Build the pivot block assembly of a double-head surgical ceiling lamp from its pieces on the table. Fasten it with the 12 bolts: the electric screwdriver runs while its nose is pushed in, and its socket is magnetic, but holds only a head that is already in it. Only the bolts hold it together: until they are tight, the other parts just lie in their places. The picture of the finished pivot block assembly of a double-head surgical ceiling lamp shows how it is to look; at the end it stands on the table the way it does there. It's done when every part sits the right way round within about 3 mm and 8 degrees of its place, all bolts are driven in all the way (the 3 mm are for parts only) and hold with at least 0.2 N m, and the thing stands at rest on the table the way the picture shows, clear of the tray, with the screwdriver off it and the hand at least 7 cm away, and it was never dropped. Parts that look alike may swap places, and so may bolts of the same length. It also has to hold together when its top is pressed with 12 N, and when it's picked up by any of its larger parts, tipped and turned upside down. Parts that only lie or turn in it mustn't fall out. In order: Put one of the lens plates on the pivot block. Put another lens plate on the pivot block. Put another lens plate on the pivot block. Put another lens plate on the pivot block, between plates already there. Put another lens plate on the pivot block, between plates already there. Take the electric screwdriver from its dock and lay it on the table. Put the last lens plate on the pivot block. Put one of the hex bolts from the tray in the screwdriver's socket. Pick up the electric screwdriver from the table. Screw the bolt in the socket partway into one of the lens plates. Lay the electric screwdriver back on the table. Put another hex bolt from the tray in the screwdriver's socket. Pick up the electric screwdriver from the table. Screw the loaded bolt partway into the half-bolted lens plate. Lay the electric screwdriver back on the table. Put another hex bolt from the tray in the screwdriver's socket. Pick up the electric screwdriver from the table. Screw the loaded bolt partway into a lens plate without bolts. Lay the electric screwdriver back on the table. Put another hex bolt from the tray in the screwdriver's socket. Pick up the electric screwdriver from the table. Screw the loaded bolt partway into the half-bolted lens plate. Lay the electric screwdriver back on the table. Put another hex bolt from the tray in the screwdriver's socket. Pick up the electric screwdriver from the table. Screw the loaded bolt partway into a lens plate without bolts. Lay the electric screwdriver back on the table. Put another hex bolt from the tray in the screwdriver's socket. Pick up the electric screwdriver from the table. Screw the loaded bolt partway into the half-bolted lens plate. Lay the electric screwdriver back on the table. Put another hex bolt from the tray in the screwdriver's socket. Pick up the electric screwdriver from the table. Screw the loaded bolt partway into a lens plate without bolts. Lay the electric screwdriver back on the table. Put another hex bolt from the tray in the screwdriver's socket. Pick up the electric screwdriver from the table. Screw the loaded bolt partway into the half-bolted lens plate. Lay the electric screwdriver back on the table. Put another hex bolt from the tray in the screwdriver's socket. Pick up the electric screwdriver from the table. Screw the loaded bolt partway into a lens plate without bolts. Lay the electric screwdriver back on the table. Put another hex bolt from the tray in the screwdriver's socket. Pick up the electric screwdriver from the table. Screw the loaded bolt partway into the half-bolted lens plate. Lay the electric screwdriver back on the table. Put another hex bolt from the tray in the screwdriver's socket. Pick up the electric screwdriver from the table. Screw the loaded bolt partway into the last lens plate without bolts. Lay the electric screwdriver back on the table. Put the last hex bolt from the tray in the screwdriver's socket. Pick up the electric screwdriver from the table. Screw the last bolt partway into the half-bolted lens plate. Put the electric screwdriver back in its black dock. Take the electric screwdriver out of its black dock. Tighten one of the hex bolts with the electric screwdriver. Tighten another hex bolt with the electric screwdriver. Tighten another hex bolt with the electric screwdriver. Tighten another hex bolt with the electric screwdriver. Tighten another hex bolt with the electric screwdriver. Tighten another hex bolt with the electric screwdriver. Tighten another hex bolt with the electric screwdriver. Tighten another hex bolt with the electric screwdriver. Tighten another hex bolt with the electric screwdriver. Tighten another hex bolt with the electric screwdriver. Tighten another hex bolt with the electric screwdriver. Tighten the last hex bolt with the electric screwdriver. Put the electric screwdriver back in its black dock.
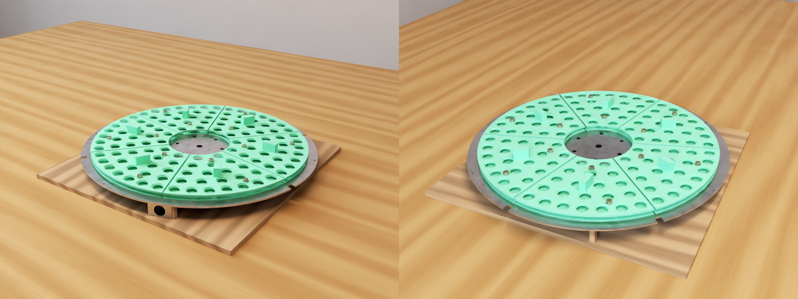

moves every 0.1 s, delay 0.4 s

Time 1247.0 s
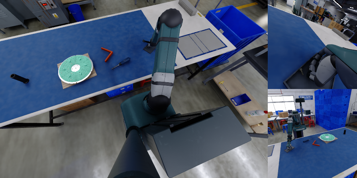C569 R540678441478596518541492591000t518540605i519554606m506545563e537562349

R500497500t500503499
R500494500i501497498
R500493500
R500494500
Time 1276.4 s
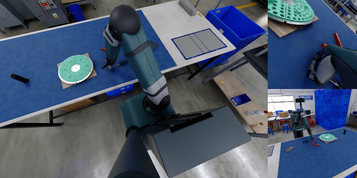C569 R445678368503598479448520583000t519541606i520553607m507545563e493546322

R503500502
Ri500495497
R501501501501500500500
R501500501504499503500
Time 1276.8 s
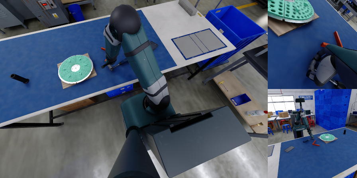C569 R447678369506597476450524583000t519541606i520553607m507545563e493547322

R501500500509499506500
R501500499512498509500
R502500498513498510500
R502501498514498510500
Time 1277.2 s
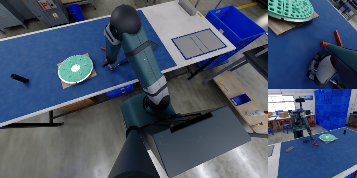C569 R447678370506597476450523583000t518541606i519553607m507545563e493547323

R502501499514498510500
R501501499514499510500
R501500499513499509500
R501500499510499507500
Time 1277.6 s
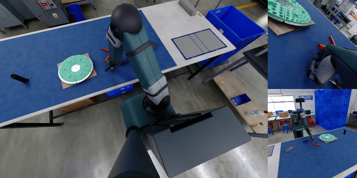C569 R447678370494600493446503584000t518541606i519553607m507545563e494546322

R501501500506500504500
hold
R501500500499500499500
R501500500497500498500
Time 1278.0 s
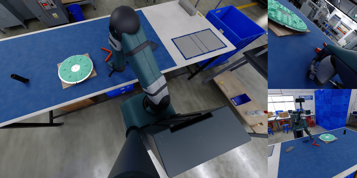C569 R447678370481597512445479581000t518541606i519553607m507545563e492548323

R501499501497501498500
R499499500
R498500499499500500500
R497500498
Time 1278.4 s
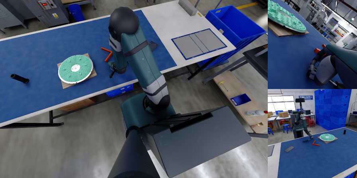C569 R448678370479597514445477580000t519541606i519553607m507545563e492549324

R497500498
R497500498500499500500
R497500498
hold
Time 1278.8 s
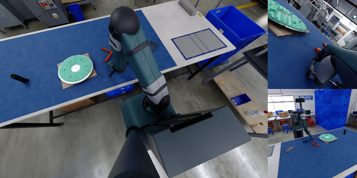C569 R447678370480597512445479581000t518541606i519553607m507545563e492548324

hold
hold
hold
hold
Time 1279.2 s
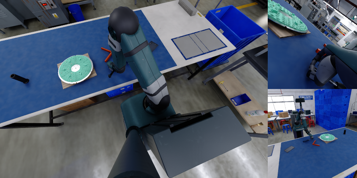C569 R446678369480597511445479581000t518541606i519553607m507545563e492548323

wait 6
Rt500507495
hold
Rt500504498i500497499
Rt500501500i500499500
Rt500498500i500502500
Rt501496500i500504500
hold
Rt500497500m500500501
Rm500499505
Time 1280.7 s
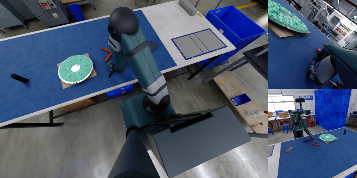C569 R446678369480597511445479581000t518541606i519553608m507545563e492548323

Rt499499500i499501500m500500506
Rt499499500i499501500m500500506
Rm500500506
R499500500t500499500i500501500m500500502
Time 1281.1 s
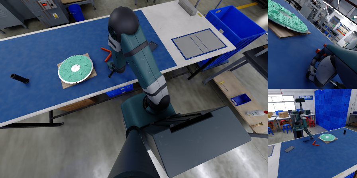C569 R446678369480597511445479581000t519537606i519557608m507545563e492548323

R498499499m500500502
R497499498500499500500m499500502
R495498497
R494496497500499500500
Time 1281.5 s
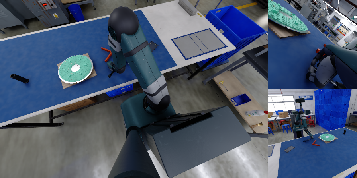C569 R446678369480597511445479581000t518536606i518558608m507544570e492548323

R495492497500499500500m500500501
R497487497500499500500
R498484497
R498486499m500500501
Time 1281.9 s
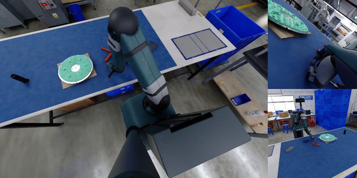C569 R445677369480597511444479580001t518536606i518559608m506544573e491548323

R499492500
hold
hold
hold
